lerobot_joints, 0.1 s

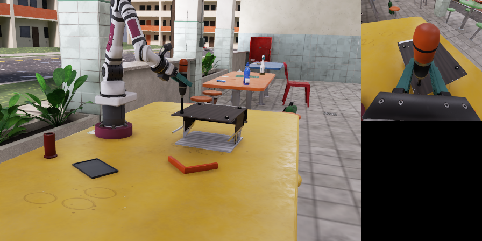R joints 39 14 124 37 88 18, 345 -13 1022, 43 75 -50, 87 -50 -1, 34. Camera 773 -1317 1193, -31 92 -23, 94 33 3
{"j1.pos": 39.0, "j2.pos": 14.3, "j3.pos": 124.1, "j4.pos": 36.9, "j5.pos": 88.1, "j6.pos": 17.9, "grip.pos": 42}

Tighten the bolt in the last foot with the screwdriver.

{"j1.pos": 38.9, "j2.pos": 14.5, "j3.pos": 124.3, "j4.pos": 37.2, "j5.pos": 87.7, "j6.pos": 17.5, "grip.pos": 2}
